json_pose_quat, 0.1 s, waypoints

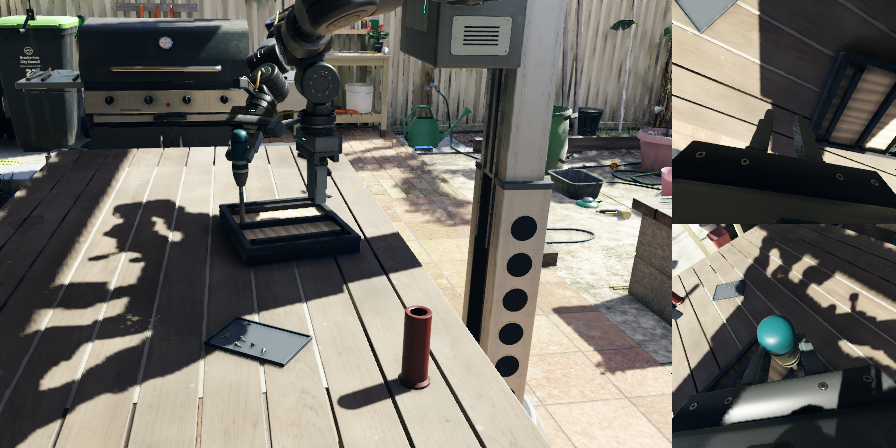R 519 50 200, 33 70 -63, 90 -43 0, 36. L 368 281 181, 0 0 -100, 25 -97 0, 28. Base. Camera 453 1439 543, -10 -93 -34, -99 10 2
{"right": {"position": [0.519, 0.050, 0.200], "rotation": [0.230, -0.764, -0.482, -0.361], "gripper": 0.036}, "left": {"position": [0.368, 0.281, 0.181], "rotation": [0.000, 0.992, 0.126, -0.002], "gripper": 0.028}, "base": [0.000, 0.000, 0.000]}

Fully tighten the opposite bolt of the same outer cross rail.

{"right": {"position": [0.519, 0.049, 0.198], "rotation": [0.227, -0.763, -0.484, -0.364], "gripper": 0.000}, "left": {"rotation": [0.000, 0.992, 0.123, 0.005]}}
